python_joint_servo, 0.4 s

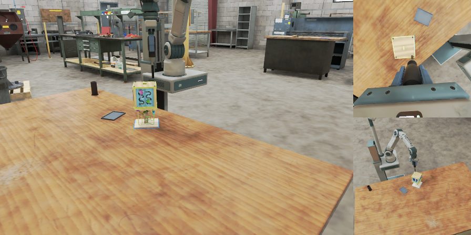R joints 18 28 -55 87 24 76 54, 347 -427 1114, 1 -1 -100, -78 62 -1, 37. Torso joints 507. Base. Camera 1285 -1206 1231, -66 66 -35, 71 71 0
arm.servo_j([0.320, 0.489, -0.953, 1.516, 0.414, 1.334, 0.936])
arm.gripper.move(0.037)
torso.move(0.507)
base.move(0.000, 0.000, 0.000)

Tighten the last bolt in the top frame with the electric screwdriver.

arm.servo_j([0.314, 0.485, -0.955, 1.532, 0.405, 1.333, 0.936])
arm.gripper.move(0.027)
